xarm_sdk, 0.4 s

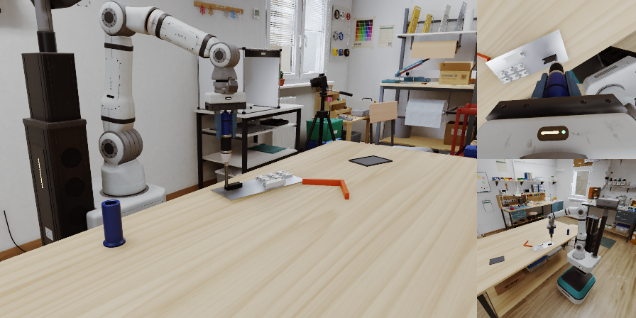R 178 -374 943, 0 0 -100, -87 49 0, 33. Base. Camera -617 -1092 1147, 74 62 -25, 64 -76 0
arm.set_servo_cartesian([177.6, -373.8, 942.8, -179.9, -0.1, -119.4])
arm.set_gripper_position(252)
base.move(0.0, 0.0, 0.0)

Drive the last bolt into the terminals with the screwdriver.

arm.set_servo_cartesian([178.0, -374.0, 941.8, -179.9, -0.1, -119.4])
arm.set_gripper_position(0)
